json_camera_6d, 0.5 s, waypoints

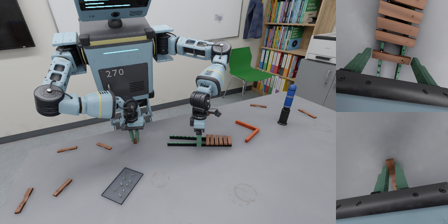R -172 143 936, 6 87 49, -100 6 2, 15. L 156 130 881, 7 88 47, -19 48 -86, 91. Base. Camera 585, -7 -87 -49
{"right": {"position": [-0.172, 0.143, 0.936], "rotation": [0.010, 0.487, -0.873, -0.998, 0.060, 0.022], "gripper": 0.015}, "left": {"position": [0.156, 0.130, 0.881], "rotation": [0.980, 0.026, -0.197, -0.185, 0.476, -0.859], "gripper": 0.091}, "base": [0.000, 0.000, 0.000]}

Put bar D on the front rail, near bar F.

{"right": {"position": [-0.156, 0.118, 0.893], "rotation": [-0.090, 0.687, -0.721, -0.965, 0.117, 0.233], "gripper": 0.008}, "left": {"position": [0.135, 0.092, 0.857], "rotation": [0.962, 0.155, -0.223, -0.261, 0.299, -0.918], "gripper": 0.091}, "base": [0.000, 0.000, 0.000]}
